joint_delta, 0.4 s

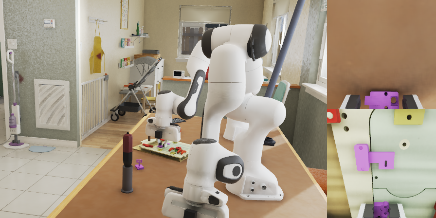R joints 56 31 -12 127 16 23 -36, 458 4 37, 0 0 -100, -92 39 0, 17. L joints -58 26 -14 151 -37 -9 -139, 242 755 22, 7 20 -98, -96 27 -1, 50. Camera 208 1623 590, 15 -96 -22, -99 -16 4

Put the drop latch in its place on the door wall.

R499505502499502495499483 L505509495497501494501500
